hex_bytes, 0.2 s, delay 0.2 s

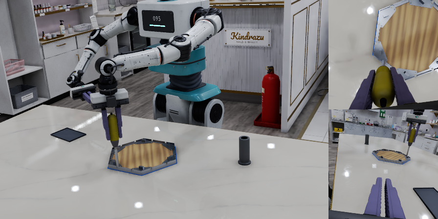R -385 628 1921, 57 23 -79, -81 0 -58, 8. L -227 579 1382, 0 100 0, 95 0 31, 34. Base. Camera 721, -2 34 94, 100 7 0

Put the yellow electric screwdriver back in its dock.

800800800800800800EE18007F78008057EE2C7D0C800800800
